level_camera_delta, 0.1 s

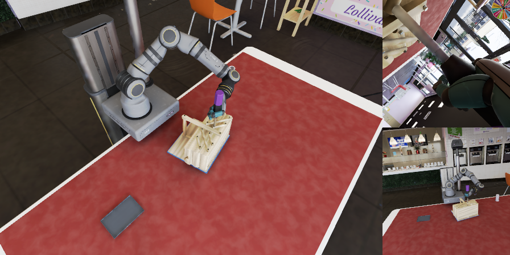R 70 688 603, -88 11 -46, 47 8 -88, 0, tips 31 55 86, 16 29 61, 4 28 61. Base. Camera 946, 1 79 61, 100 -1 0

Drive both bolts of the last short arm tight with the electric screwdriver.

R500496500500500499500t498507496i502508481m500510487 B500500500
